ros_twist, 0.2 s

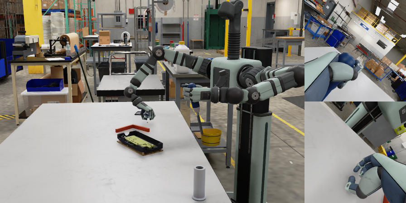R 405 -326 10, -6 6 -100, -68 73 9, 6, tips 15 26 90, 15 53 92, 6 36 62, -8 34 55. L 566 335 321, 34 -94 1, -94 -34 0, 0, tips 30 -54 86, 16 -29 65, 5 -27 63, -7 -23 59. Base. Camera 1300 1561 589, -43 -88 -22, -90 44 -1

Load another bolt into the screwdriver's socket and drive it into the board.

right_twist: {linear: {x: -0.011, y: -0.015, z: -0.024}, angular: {x: 0.00, y: 0.00, z: 0.00}}
right_gripper: {position: 0.006}
right_thumb: {thumb_x: 0.000, thumb_y: 0.000, thumb_z: 0.000}
right_index: {index_x: 0.000, index_y: 0.000, index_z: 0.000}
right_middle: {middle_x: 0.000, middle_y: 0.000, middle_z: 0.000}
right_ring: {ring_x: 0.000, ring_y: 0.000, ring_z: 0.000}
left_twist: {linear: {x: 0.000, y: 0.000, z: 0.000}, angular: {x: 0.00, y: 0.00, z: 0.00}}
left_gripper: {position: 0.000}
left_thumb: {thumb_x: 0.000, thumb_y: 0.000, thumb_z: 0.000}
left_index: {index_x: 0.000, index_y: 0.000, index_z: 0.000}
left_middle: {middle_x: 0.000, middle_y: 0.000, middle_z: 0.000}
left_ring: {ring_x: 0.000, ring_y: 0.000, ring_z: 0.000}
cmd_vel: {linear: {x: 0.000, y: 0.000}, angular: {z: 0.00}}
